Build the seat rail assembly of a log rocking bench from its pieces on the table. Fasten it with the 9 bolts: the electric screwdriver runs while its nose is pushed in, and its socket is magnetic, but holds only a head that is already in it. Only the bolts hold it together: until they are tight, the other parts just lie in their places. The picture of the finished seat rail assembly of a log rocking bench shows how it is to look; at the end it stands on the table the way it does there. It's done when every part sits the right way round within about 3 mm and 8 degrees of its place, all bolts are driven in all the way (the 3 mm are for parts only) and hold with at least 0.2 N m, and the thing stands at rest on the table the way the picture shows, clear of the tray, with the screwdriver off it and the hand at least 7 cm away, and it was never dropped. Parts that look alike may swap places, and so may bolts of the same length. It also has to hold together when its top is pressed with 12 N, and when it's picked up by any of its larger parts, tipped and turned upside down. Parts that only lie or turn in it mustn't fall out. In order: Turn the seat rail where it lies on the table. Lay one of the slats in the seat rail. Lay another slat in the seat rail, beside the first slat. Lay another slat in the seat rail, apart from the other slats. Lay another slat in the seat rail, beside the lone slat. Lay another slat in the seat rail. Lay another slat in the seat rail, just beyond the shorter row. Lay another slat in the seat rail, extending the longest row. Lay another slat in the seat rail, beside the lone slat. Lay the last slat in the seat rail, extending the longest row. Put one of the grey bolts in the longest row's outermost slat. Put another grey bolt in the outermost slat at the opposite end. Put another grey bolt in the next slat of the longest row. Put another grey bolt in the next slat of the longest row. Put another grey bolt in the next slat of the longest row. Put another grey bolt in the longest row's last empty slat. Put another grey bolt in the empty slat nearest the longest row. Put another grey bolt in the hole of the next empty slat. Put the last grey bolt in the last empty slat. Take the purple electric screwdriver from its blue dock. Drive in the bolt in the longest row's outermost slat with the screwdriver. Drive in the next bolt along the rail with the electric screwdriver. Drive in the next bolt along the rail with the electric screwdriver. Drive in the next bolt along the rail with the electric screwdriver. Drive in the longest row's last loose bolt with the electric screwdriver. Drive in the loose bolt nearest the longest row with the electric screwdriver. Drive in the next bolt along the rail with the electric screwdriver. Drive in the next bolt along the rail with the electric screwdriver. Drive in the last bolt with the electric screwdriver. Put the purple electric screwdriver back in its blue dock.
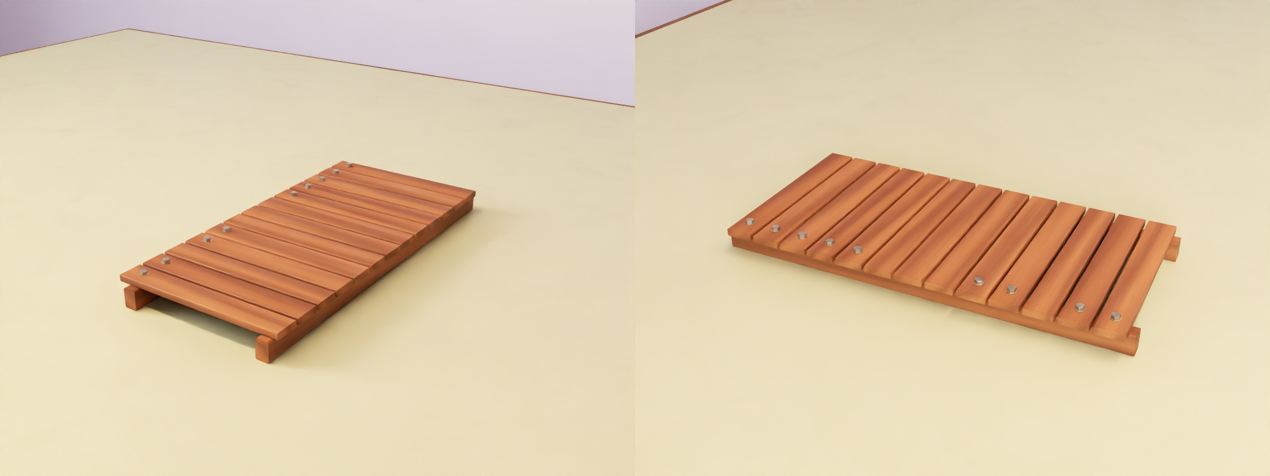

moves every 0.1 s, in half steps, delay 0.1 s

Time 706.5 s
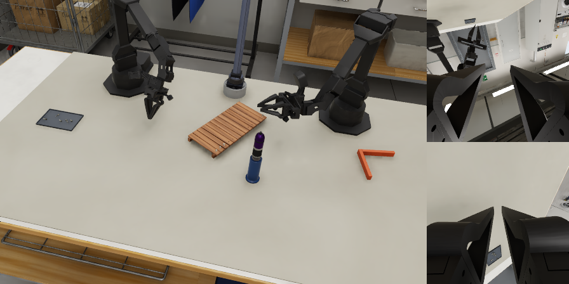C544 R444702488472586456479450416011 L539675475401499487513475404035

R439484508488546485500
R439484508488546485500
R439482508489546487500
R441482508487548487500
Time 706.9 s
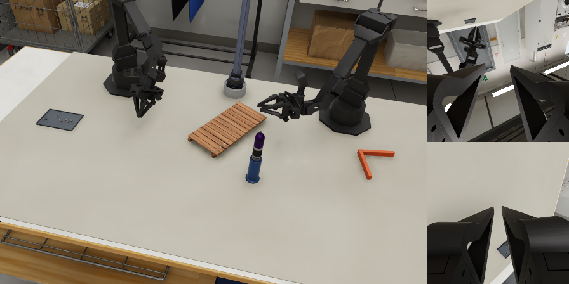C544 R434702490468586460454449427011 L539675475401499487513475404035

R441484508487548487500
R438486506487546487500
R438488504487546489500
R438488506487546489500
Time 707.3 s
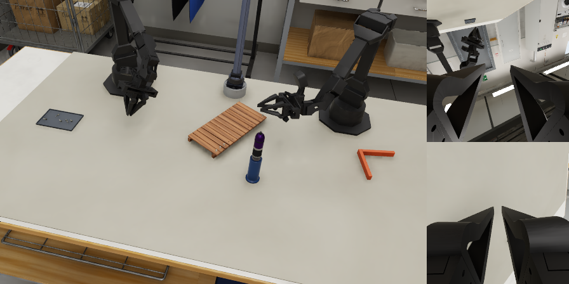C544 R425701491463586465434449445011 L539675475401499487513475404035

R441488508485546490500
R443488508485546490500
R443488508485546490500
R440490506485546491500
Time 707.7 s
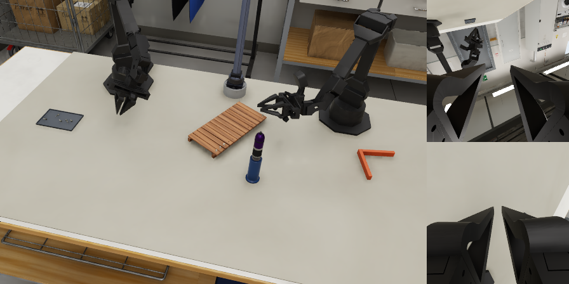C544 R416702493459586470420450468011 L539675475401499487513475404035

R439490508485546492500
R439492510483546492500
R441494510483546494500
R445496508481546494500
